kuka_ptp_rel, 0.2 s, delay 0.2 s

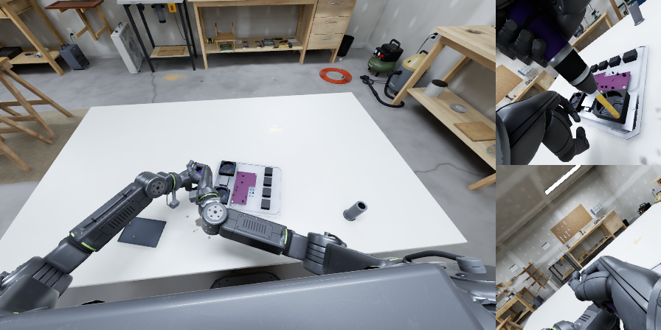R joints 19 4 -67 96 121 53 -19, 476 155 982, 57 81 -10, 82 -57 2, 0, tips 30 55 86, 17 33 56, 5 30 58, -7 25 57, -17 24 55. L joints 20 44 -43 99 61 -40 -21, 485 146 838, 11 -14 -98, -63 76 -17, 2, tips 14 -28 90, 15 -50 92, 6 -36 62, -8 -34 55, -18 -32 50. Torso joints 793. Base. Head -6 54. Camera 125 -6 1454, 58 -6 -81, -10 -99 0

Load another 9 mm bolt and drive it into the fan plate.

R: PTP_REL {A1 -0.02, A2 -0.01, A3 0.00, A4 -0.05, A5 -0.05, A6 -0.02, A7 0.05}
L: GRIP(2.1)
